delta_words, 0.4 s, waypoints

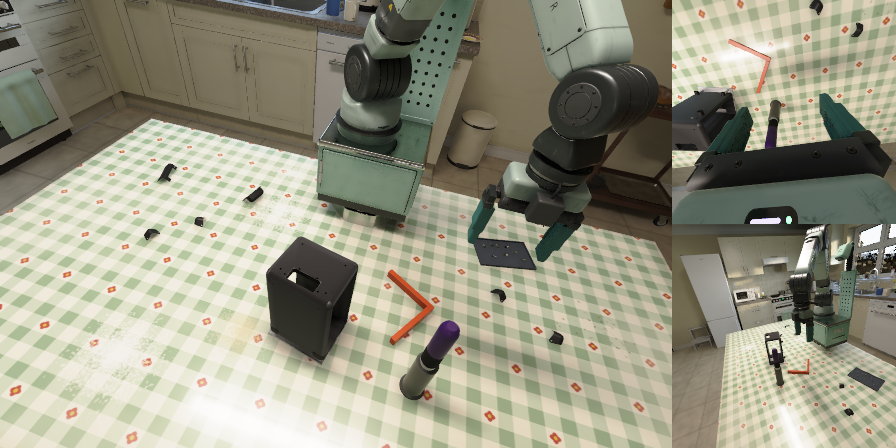R 299 356 348, 0 100 0, 96 0 -28, 94. Camera 651, 6 70 71, 100 -9 0

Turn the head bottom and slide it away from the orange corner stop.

R left 68 up 3 near 9 ccw 14 close 27
